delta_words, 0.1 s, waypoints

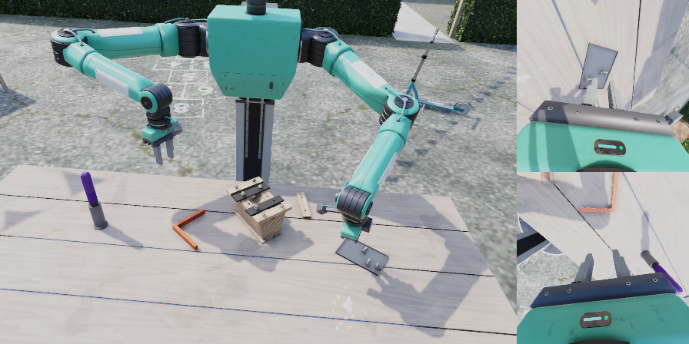R -277 649 952, 0 100 0, -56 0 -83, 37. L 326 774 758, 28 89 35, 42 -44 80, 21. Base. Camera 1659, 2 59 81, 100 -4 0

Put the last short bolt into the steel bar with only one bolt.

R left 1 L right 34 down 22 near 13 tipnear 8 ccw 31 tipright 14 B500500500
